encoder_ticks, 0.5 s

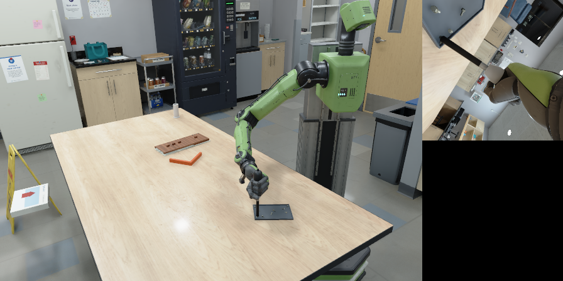R joints -13 51 90 15 -40, 544 -446 141, 90 -43 -5, 43 90 -2, 0, tips 35 64 103, 19 38 68, 5 36 68, -9 33 62. Torso joints 681. Base. Camera 1522 -523 778, -92 -5 -40, -4 100 -4
1904,2629,3071,2218,1596,0,35,64,103,19,38,68,5,36,68,-9,33,62,681,0,0,2048

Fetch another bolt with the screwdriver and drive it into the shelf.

1909,2626,3068,2212,1590,0,34,65,102,20,44,58,5,45,58,-10,44,54,681,0,0,2048
